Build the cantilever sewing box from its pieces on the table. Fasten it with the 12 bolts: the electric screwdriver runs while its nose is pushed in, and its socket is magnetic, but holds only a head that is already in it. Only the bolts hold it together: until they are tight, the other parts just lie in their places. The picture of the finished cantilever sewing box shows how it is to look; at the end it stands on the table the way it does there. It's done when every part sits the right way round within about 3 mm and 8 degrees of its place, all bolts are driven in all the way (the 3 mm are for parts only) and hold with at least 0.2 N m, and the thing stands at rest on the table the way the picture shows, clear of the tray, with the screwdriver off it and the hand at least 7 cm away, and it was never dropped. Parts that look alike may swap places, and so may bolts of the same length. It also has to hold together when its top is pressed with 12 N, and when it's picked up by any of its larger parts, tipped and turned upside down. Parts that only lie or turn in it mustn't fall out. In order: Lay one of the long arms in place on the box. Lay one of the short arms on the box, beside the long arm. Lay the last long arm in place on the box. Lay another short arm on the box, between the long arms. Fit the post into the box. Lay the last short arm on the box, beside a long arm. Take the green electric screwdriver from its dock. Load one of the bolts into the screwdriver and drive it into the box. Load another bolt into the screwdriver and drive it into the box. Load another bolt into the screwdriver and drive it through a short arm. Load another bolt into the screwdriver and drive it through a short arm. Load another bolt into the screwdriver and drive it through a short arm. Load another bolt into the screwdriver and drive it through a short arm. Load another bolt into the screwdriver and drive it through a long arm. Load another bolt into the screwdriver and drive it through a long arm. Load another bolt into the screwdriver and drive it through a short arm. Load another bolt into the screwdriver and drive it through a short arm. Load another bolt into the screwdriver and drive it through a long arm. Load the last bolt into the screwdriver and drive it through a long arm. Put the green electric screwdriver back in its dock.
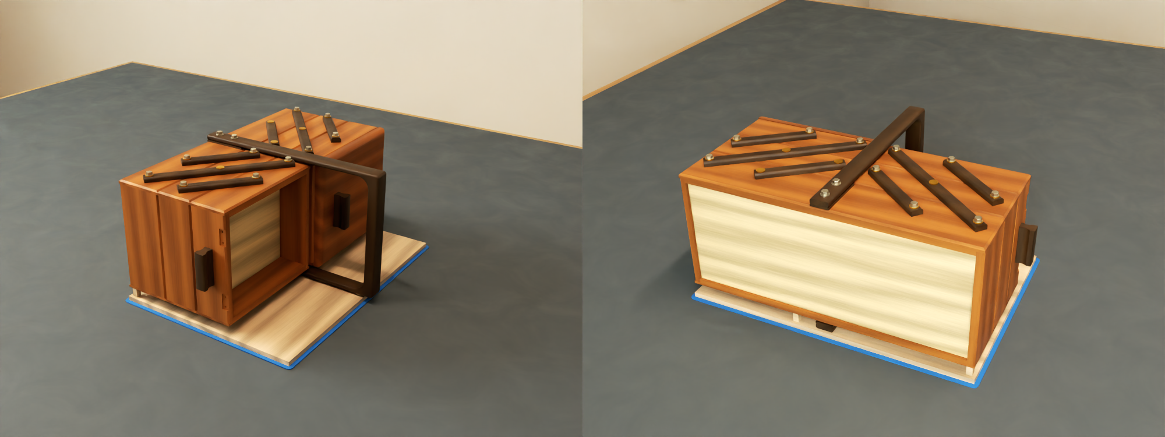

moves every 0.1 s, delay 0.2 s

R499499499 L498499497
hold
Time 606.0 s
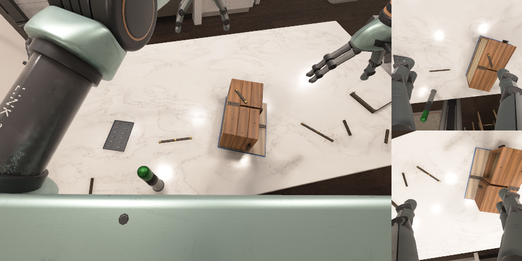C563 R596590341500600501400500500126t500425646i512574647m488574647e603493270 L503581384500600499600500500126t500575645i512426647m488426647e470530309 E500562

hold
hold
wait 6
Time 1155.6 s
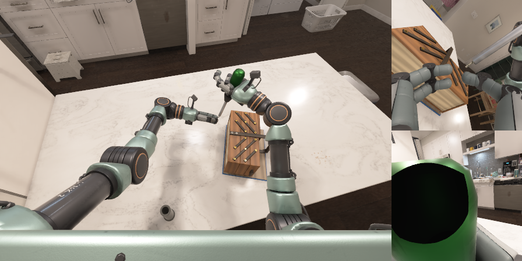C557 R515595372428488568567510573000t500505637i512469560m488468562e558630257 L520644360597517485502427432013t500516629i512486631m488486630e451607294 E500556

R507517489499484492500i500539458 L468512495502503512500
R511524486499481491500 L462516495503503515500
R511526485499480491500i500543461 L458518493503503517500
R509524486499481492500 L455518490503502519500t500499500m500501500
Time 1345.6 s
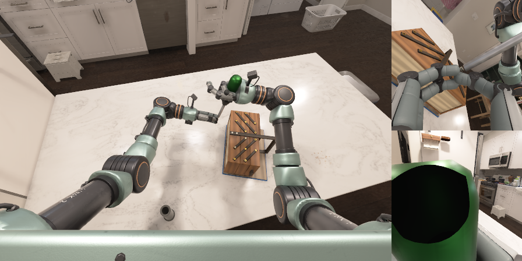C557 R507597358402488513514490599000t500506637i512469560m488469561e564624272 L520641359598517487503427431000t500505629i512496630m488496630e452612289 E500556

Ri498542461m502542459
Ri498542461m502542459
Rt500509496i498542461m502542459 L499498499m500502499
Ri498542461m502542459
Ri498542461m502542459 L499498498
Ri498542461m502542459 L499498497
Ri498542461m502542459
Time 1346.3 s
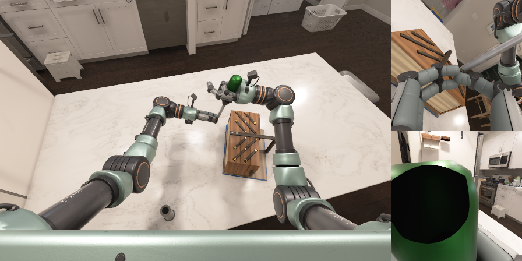C557 R507597358402488513514490599000t500507636i512469560m488469561e564624272 L521640359598517487503427431000t500505629i512496630m488496630e452612289 E500556

Ri498542461m502542459 L500498499
Ri498542461m502542459 L499498499
Ri498542461m502542459
Ri498542461m502542459 L500498498
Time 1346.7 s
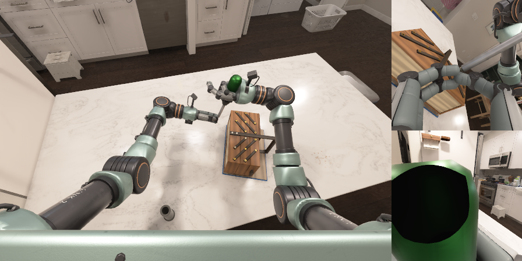C557 R507597358402488513514490599000t500507636i512469560m488469561e564624272 L520640359598517487503427431000t500505629i512496630m488496630e452612289 E500556

Ri498542461m502542459
Ri498542461m502542459
Ri498542461m502542459
Ri498542461m502542459 L500498498
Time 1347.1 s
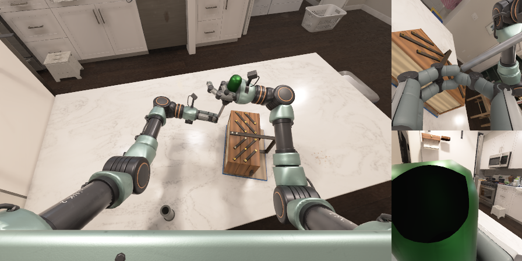C557 R507597358402488513514490599000t500507636i512469560m488469561e564624272 L521640359598517487503427431000t500504629i512496630m488496630e452612289 E500556

Ri498542461m502542459 L500497499
Ri498542461m502542459
Rt500509496i498542461m502542459
Ri498542461m502542459
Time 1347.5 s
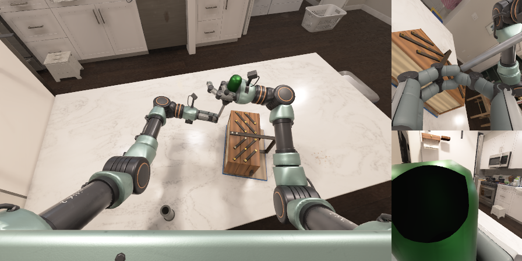C557 R507597358401488513514490599000t500507636i512469560m488469561e564624272 L521640359598517487503427431000t500504629i512496630m488496630e452612288 E500556

Ri498542461m502542459 L500499498
Ri498542461m502542459 L500500498
Ri498542461m502542459 L500502498
Ri498542461m502542459 L499502498
Ri498542461m502542459 L499502498
Ri498542461m502542459 Lt500498499
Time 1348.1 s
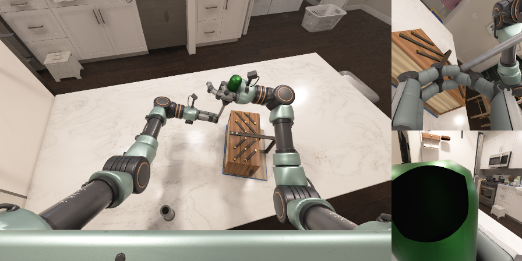C557 R507597358401488513514490599000t500506637i512469560m488469561e564624272 L521640359598517487503427431000t500505629i512496630m488496630e452612289 E500556

Ri498542461m502542459
Rt500510495i498542461m502542459
Ri498542461m502542459
Ri498542461m502542459
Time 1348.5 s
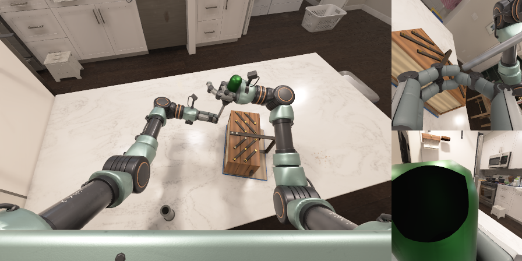C557 R507597358402488513514490599000t500506637i512469560m488469561e564624272 L521641359598517487503427431000t500505629i512496630m488496630e452612289 E500556

Ri498542461m502542459
Ri498542461m502542459
Ri498542461m502542459
Ri498542461m502542459
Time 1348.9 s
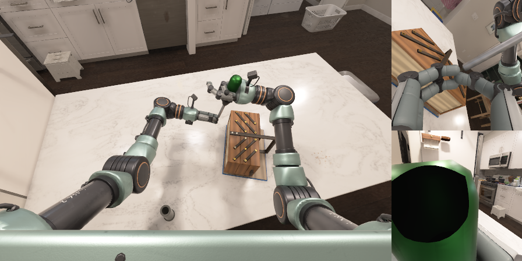C557 R507597358402488513514490599000t500506637i512469560m488469561e564624272 L521641359598517487503427431000t500505629i512496630m488496630e452612289 E500556

Ri498542461m502542459
Ri498542461m502542459
Ri498542461m502542459
Ri498542461m502542459
Rt500510494i498542461m502542459
Ri498542461m502542459
Ri498542461m502542459
Ri498542461m502542459
Ri498542461m502542459
Rt500509496i498542461m502542459
Ri498542461m502542459
Ri498542461m502542459
Ri498542461m502542459
Ri498542461m502542459
Ri498542461m502542459
Ri498542461m502542459
Ri498542461m502542459
Ri498542461m502542459
Ri498542461m502542459
Ri498542461m502542459
Ri498542461m502542459
Ri498542461m502542459
Ri498542461m502542459
Ri498542461m502542459
Ri498542461m502542459
Ri498542461m502542459
Ri498542461m502542459
Ri498542461m502542459
Rt500509496i498542461m502542459
Ri498542461m502542459
Ri498542461m502542459
Ri498542461m502542459
Ri498542461m502542459
Ri498542461m502542459
Ri498542461m502542459
Ri498542461m502542459
Rt500510495i498542461m502542459
Ri498542461m502542459
Ri498542461m502542459
Ri498542461m502542459
Ri498542461m502542459
Ri498542461m502542459
Ri498542461m502542459
Ri498542461m502542459
Ri498542461m502542459
Ri498542461m502542459
Ri498542461m502542459
Rt500510494i498542461m502542459
Ri498542461m502542459
Ri498542461m502542459
Ri498542461m502542459
Ri498542461m502542459 Lt500499499i500501499m500501499
Ri498542461m502542459 Lt500504500i500496500m500496500
Rt500509496i498542461m502542459 Lt500509500i500491500m500491500
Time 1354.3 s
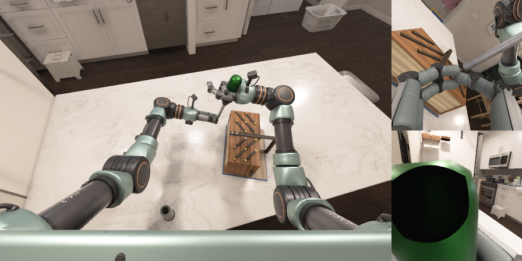C557 R507597358402488513514490599000t500507636i512469560m488469561e564624272 L521641359598517487503427431000t500505629i512496630m488496630e452612289 E500556

Ri498542461m502542459 Lt500510502i500490501m500490501
Ri498542461m502542459 Lt500508501
Ri498542461m502542459 Lt500504500
Ri498542461m502542459
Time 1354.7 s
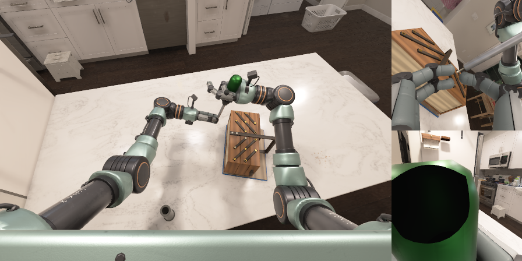C557 R507597358402488513514490599000t500507636i512469560m488469561e564624272 L521641359598517487503427431009t500513630i512488631m488488630e452612289 E500556

Ri498542461m502542459
Ri498542461m502542459 L499499498
R500497499i498542461m502542459 L498500499
R500495498i498542461m502542459 L497503499
R500493498i498542461m502542459 L497505500500499500500
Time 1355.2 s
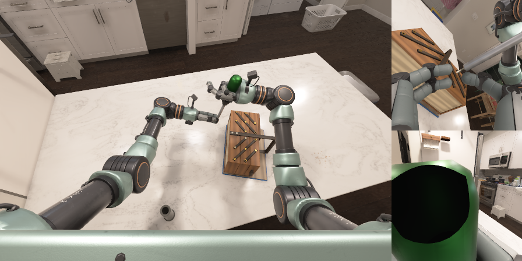C557 R507597358402488513514490599000t500506636i512469560m488469561e564624272 L521641359598517487503427431013t500516629i512486631m488486631e452612289 E500556

R501491498i498542461m502542459 L495505500
R501488498i498542461m502542459 L491504500
R506491501499501499500i498542461m502542459 L485505499501501502500t500499500
R515499506499502498500i498542461m502542459 L479508496501502506500
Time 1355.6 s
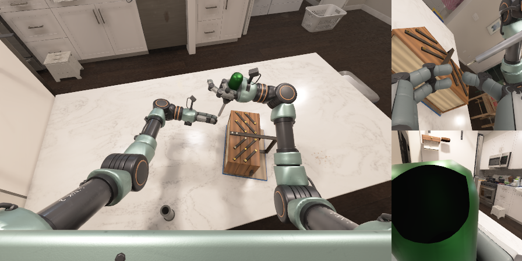C557 R508594358402488513514490599000t500506636i512469560m488469561e565624273 L519644360598517488504427432014t500516629i512486631m488486631e451611290 E500556

R526507511498503497500i498542461m502542459 L471510493501502510500i500501499m500501499
R533511515497504496500t500509496i498542461m502542459 L463512491502502514500
R537512518496505496500i498542461m502542459 L458514489502502517500t500499500i500501500m500501500
R537513519496505496500i498542461m502542459 L457516487502502518500
